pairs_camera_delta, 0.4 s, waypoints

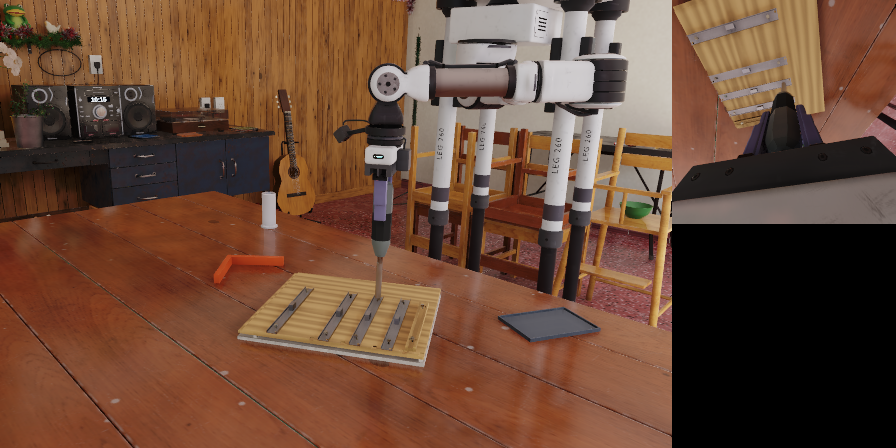R 84 -24 1001, -2 96 27, 27 -26 93, 34. Base. Camera 439, 2 -96 -27

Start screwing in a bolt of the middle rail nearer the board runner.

position x=+0 y=+5 z=+1 grip=-34 | base forward=+0 left=+0 turn_left=+0.0
